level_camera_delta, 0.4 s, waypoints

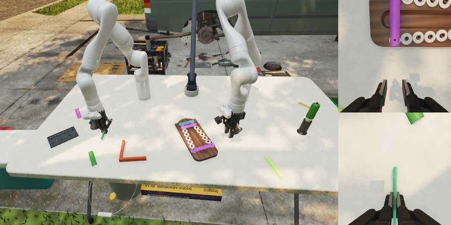R -391 764 814, 5 100 -1, -100 5 3, 5. L 277 709 720, -4 100 -1, -33 0 94, 30. Camera 790, -2 62 78, 100 3 0

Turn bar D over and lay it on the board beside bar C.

R495499500500500479501 L499500500500501500500
